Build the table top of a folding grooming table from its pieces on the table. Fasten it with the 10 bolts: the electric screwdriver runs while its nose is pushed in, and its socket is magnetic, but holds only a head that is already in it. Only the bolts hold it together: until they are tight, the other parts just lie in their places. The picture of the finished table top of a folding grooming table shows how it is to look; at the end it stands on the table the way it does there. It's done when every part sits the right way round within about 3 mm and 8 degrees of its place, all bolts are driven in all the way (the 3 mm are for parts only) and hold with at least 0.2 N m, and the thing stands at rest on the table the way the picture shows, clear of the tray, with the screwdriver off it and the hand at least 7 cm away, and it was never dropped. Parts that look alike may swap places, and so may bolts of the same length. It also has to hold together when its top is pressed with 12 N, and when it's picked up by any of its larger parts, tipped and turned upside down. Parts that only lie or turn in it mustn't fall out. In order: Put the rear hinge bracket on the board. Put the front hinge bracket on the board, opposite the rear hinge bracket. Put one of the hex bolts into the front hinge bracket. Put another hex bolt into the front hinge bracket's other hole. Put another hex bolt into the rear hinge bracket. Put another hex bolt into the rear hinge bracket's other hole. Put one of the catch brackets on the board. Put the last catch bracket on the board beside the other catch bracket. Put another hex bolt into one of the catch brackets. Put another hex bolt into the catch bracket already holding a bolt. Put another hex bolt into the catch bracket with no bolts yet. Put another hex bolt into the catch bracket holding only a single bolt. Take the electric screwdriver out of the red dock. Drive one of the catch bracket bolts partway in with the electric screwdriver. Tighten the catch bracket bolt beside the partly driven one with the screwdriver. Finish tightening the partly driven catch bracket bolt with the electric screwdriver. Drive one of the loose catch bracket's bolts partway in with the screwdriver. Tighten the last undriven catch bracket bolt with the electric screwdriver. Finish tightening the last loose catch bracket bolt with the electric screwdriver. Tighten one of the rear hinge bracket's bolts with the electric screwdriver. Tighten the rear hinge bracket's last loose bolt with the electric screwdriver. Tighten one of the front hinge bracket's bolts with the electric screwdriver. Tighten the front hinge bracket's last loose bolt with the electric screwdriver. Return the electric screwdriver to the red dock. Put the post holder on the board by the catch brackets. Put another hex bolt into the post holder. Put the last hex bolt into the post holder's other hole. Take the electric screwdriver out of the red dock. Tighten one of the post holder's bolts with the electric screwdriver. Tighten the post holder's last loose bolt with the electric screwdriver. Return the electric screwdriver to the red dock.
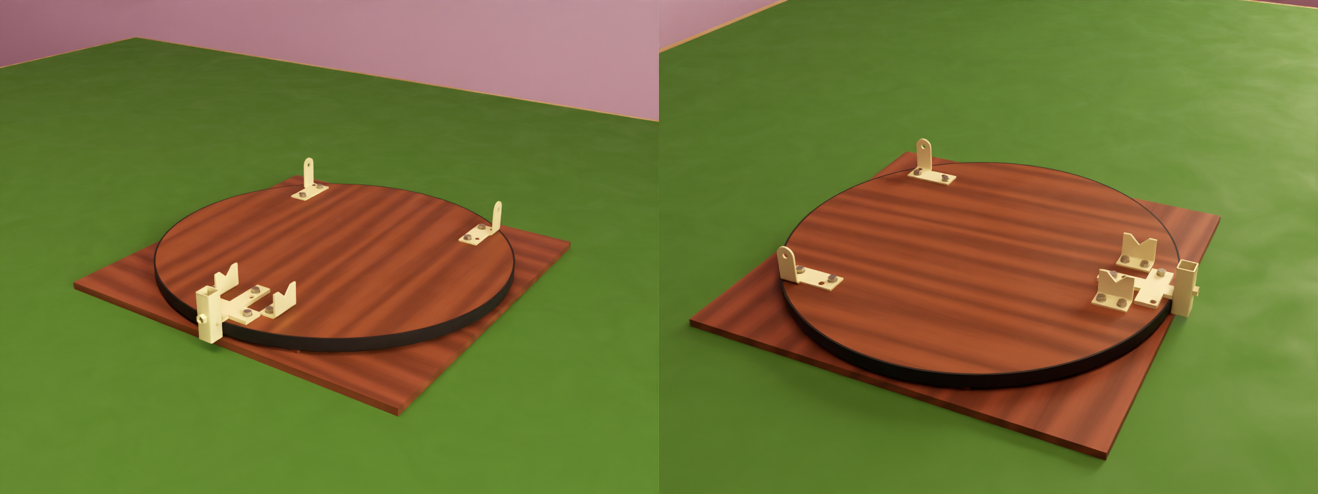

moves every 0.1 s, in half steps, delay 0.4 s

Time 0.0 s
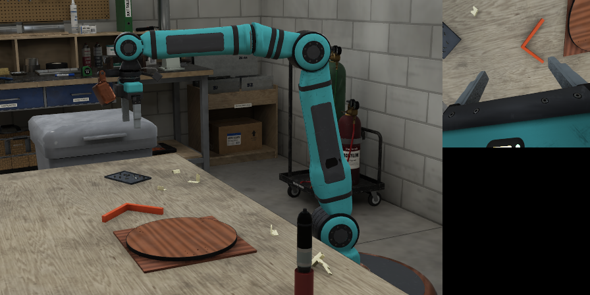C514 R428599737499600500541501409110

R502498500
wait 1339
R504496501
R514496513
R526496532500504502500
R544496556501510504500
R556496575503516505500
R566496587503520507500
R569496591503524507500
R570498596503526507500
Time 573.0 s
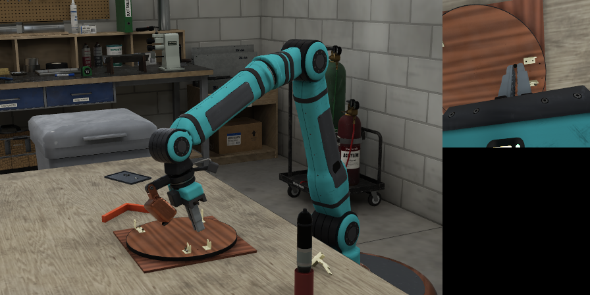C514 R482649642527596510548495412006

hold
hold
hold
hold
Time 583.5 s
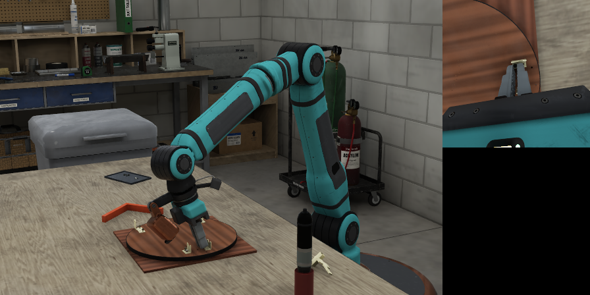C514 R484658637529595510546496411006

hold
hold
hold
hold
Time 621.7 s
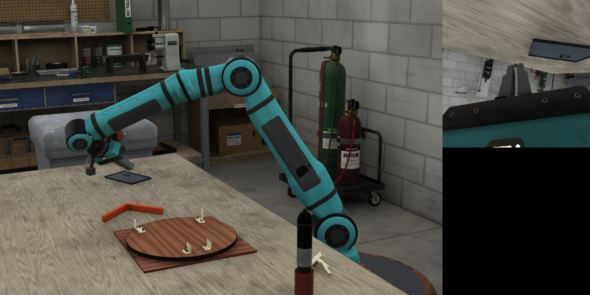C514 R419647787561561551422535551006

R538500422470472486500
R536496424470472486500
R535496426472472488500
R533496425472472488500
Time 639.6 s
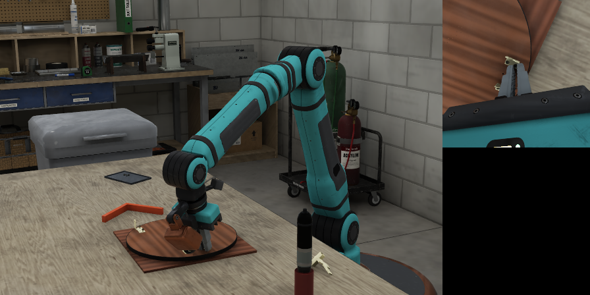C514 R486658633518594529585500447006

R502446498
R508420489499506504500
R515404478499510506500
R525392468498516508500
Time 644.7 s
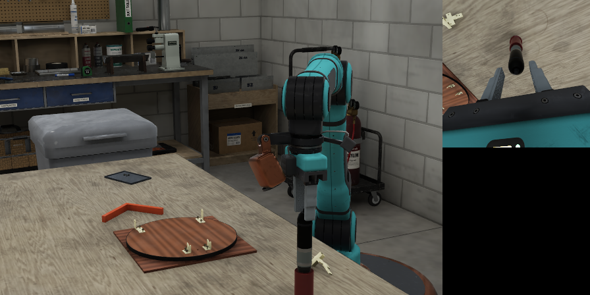C514 R539612559500600499525499403046

R499536504
hold
hold
hold
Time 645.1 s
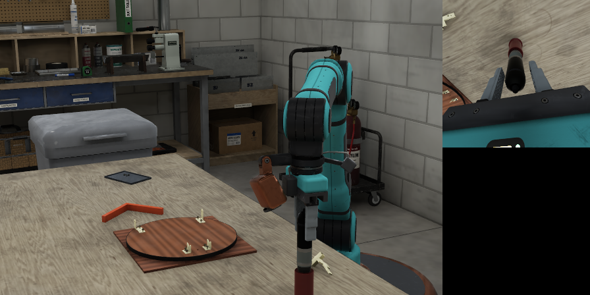C514 R539623558500600500525500403046

R502496502500500500460
R502498502500500500460
R502498502500500500466
hold
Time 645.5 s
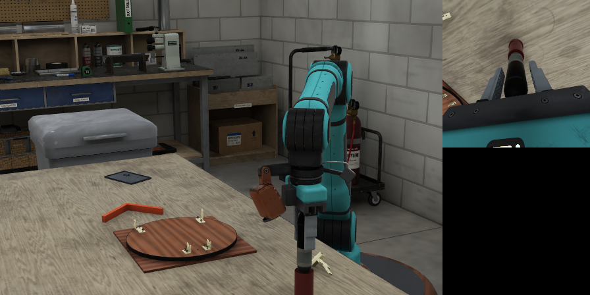C514 R539627558500600500524500403046

hold
hold
hold
hold
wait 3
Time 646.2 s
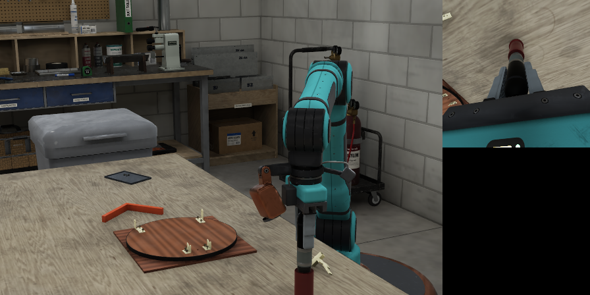C514 R539627559500600500524500403031

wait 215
R500486502
R500466502
R500436502
R501408504
R501396504
R502398502
R502408502
R502420500
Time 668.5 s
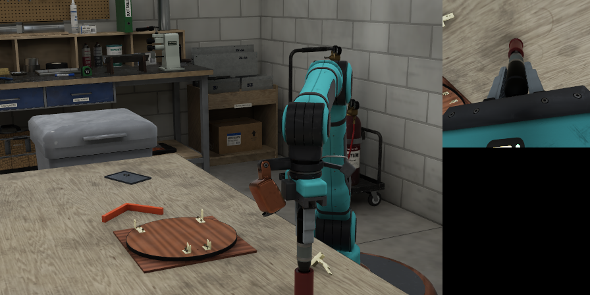C514 R539622558500600500524500403031

R493436515
R478454536
R459470563
R447482583
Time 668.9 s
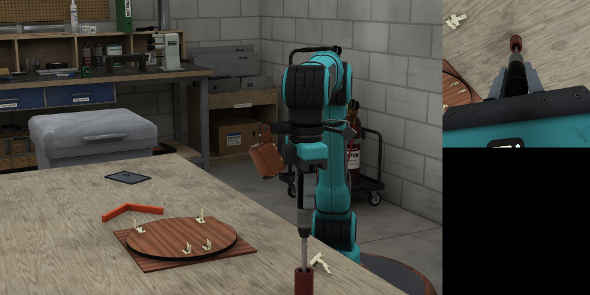C514 R539604558500600500524500403031

R438488594
R438494598
R437496602
R436498603
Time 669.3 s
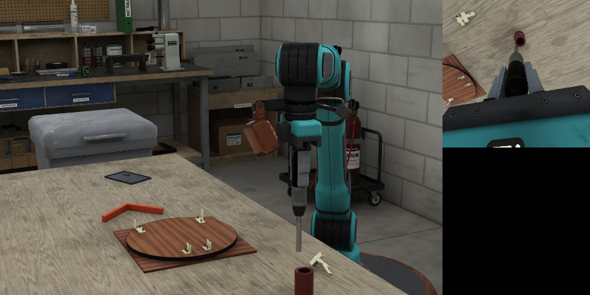C514 R535596564500600500524500403031

R437496602500498502500
R435494599
R436494597
R436494597
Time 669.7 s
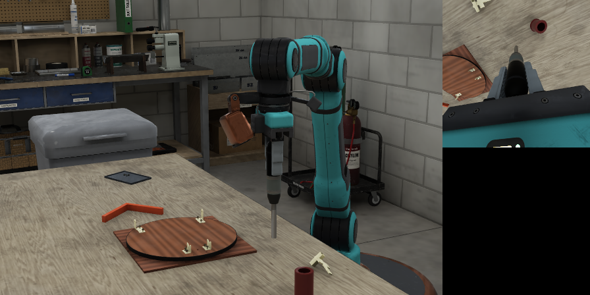C514 R523595581500600500524500403031

R439494600
R439496600
R439504600
R436514595
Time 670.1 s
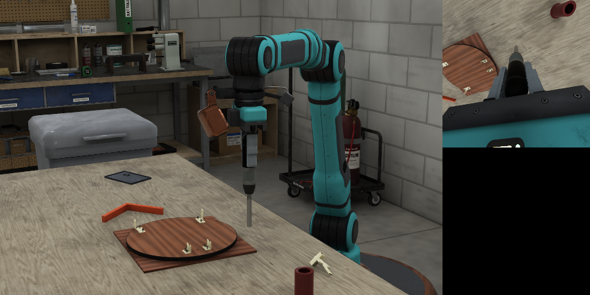C514 R513595598499600499525500403031

R439532588
R448548575
R459560561
R471560545
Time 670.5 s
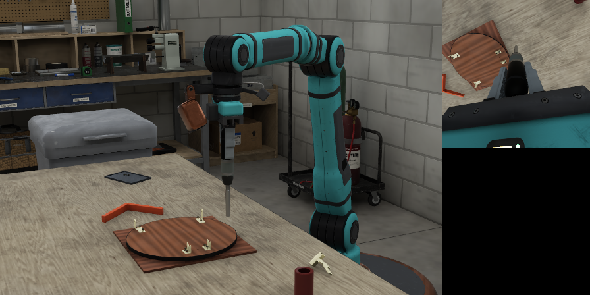C514 R499596618499600499525500403031

R479552533
R485542524
R491526516
R496512509
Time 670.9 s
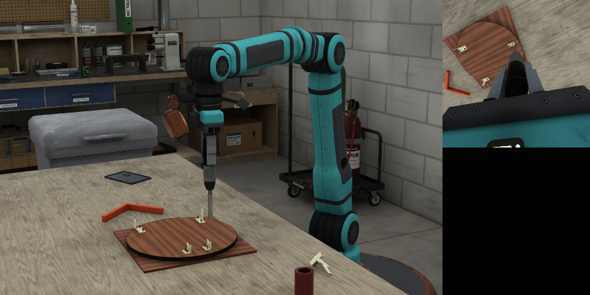C514 R490603631499600500525500403031

hold
hold
hold
hold
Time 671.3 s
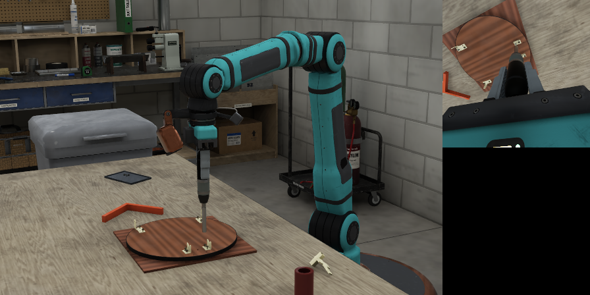C514 R486614637499600500525500403031

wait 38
R502496502
R504500503
R506504501
R504508503
R502508502
R502508502
R502506502
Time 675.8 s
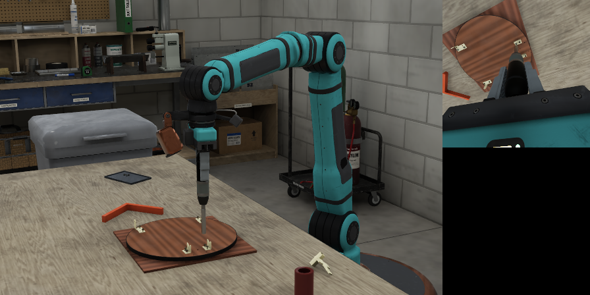C514 R485614637499600500525500403031

R501506504
R501506504
R502506502
R502506500
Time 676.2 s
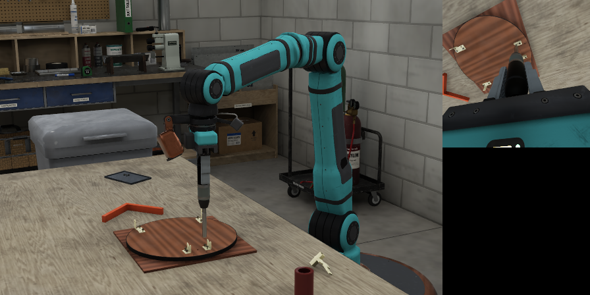C514 R486617637499600500525500403031

R502506502
R502506502
R502504502
R502504502
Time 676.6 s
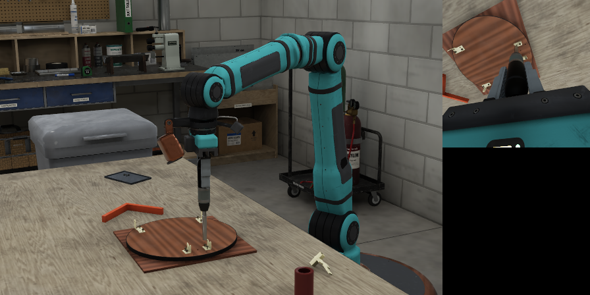C514 R486619638499600500525500403031

R499502504
R499502504
hold
hold
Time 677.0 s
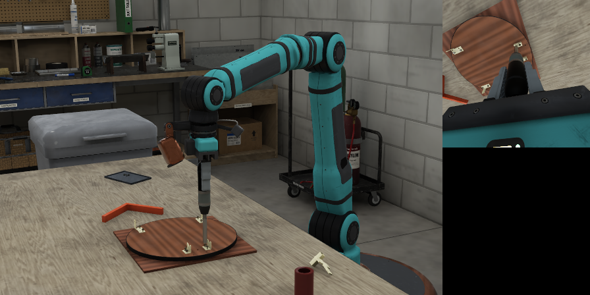C514 R486621638499600500525500403031

hold
hold
hold
hold
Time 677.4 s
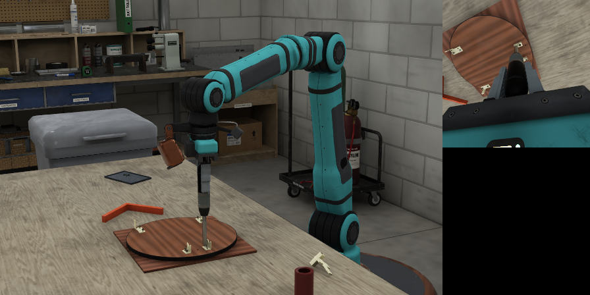C514 R486622638499600500525500403031

hold
hold
hold
hold
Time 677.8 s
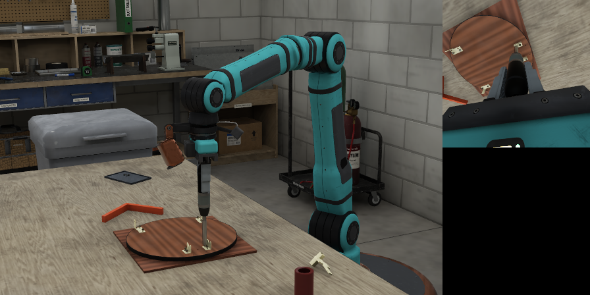C514 R486622638499600500525500403031

R502498502498498500500
R502498502498492500500
R502498500500484500500
R502498500500472500500
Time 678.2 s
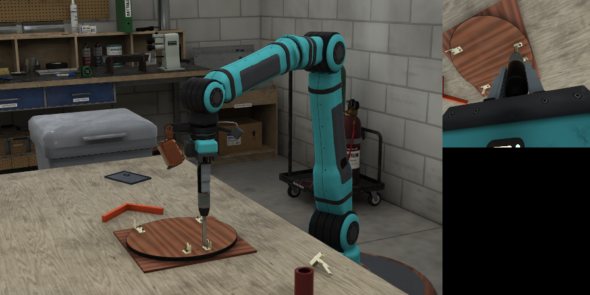C514 R486622638499600500525500403031

R504498503500464500500
R503498505498462500500
R503498505498468498500
R499498504500480498500
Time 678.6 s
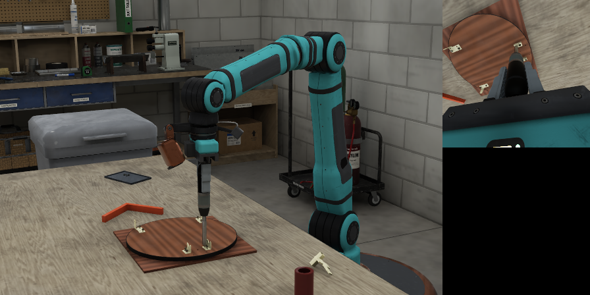C514 R486622638498600500529500404031

R500498502500496498500
R500496502500514500500
R502496502500528500500
R502496502500536502500
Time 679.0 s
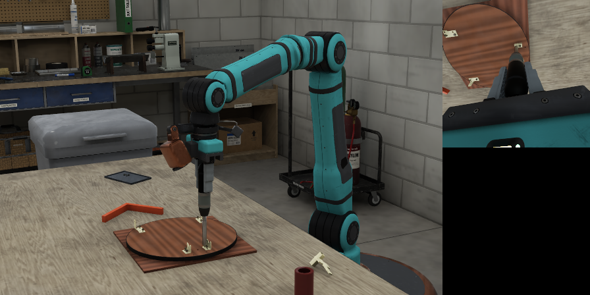C514 R486622638498600499550500414031

R502496502500538502500
R502496502500532502500
R500496502500522500500
R500496502500512500500
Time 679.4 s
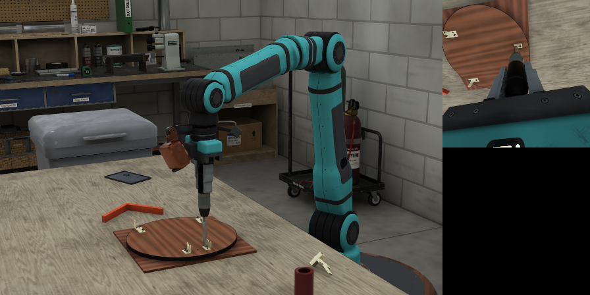C514 R486622638499600499546500411031

hold
hold
hold
hold
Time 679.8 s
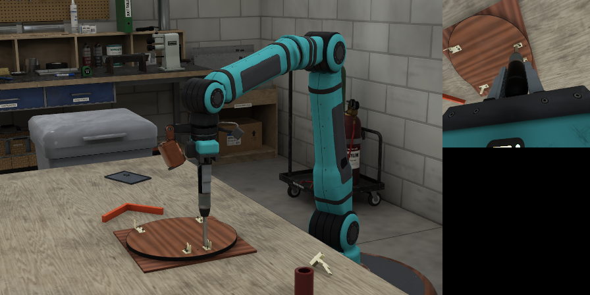C514 R486622638499600500528500404031

hold
hold
hold
R500498502
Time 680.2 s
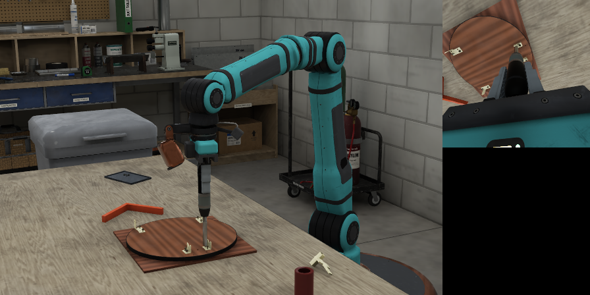C514 R486622638499600500524500403031

R499500504
R499502504
R499506504
R500506502
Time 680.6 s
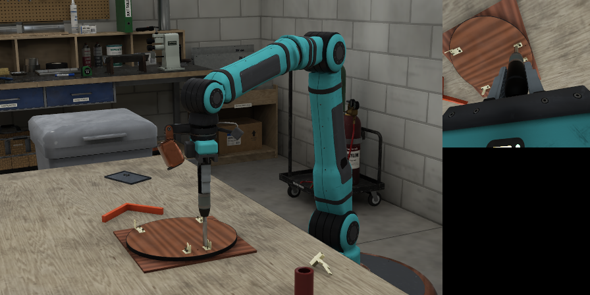C514 R486622638499600500524500403031

R500506502
R500506502
hold
hold
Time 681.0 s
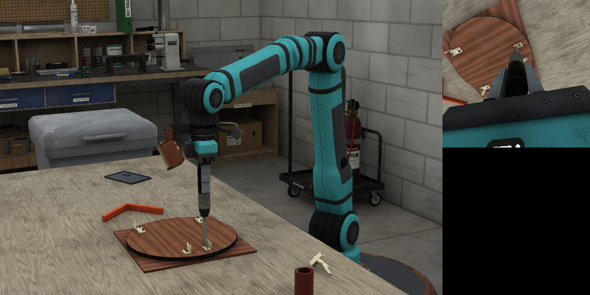C514 R486622638499600499524499403031

hold
hold
hold
hold
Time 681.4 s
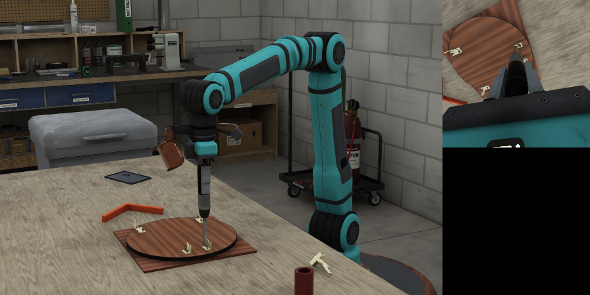C514 R486623638500600500524500403031

hold
hold
hold
R499500504
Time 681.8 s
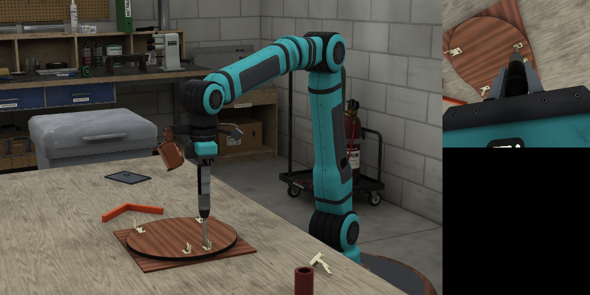C514 R486623638500600500524500403031

R499494504
hold
hold
hold
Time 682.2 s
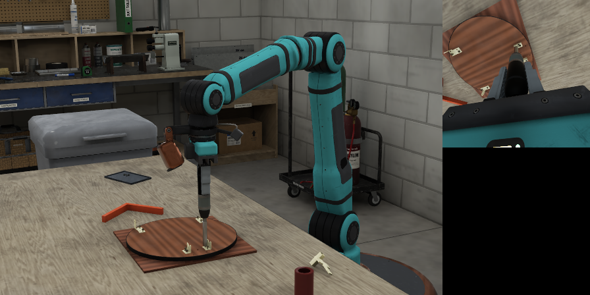C514 R486623638500600500524500403031

hold
hold
hold
hold
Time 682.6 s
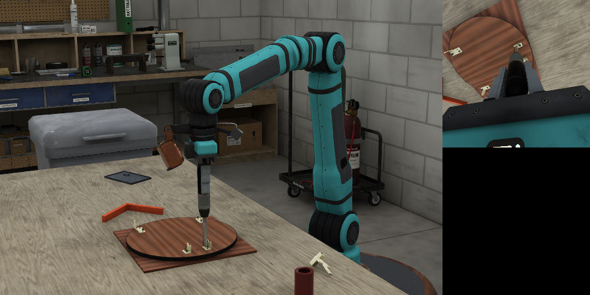C514 R486623638500600499524499403031

hold
hold
hold
hold
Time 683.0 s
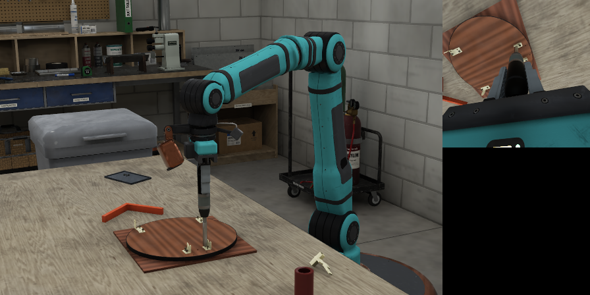C514 R486623638500600499524499403031

hold
hold
hold
hold
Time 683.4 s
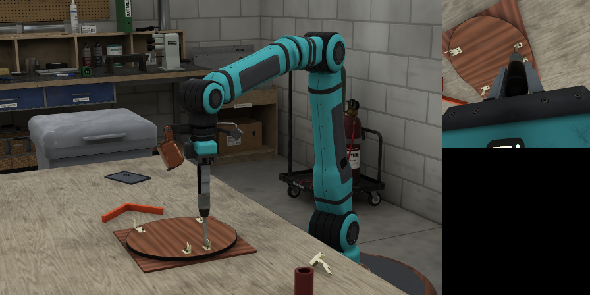C514 R486623638500600499524499403031

hold
hold
hold
hold
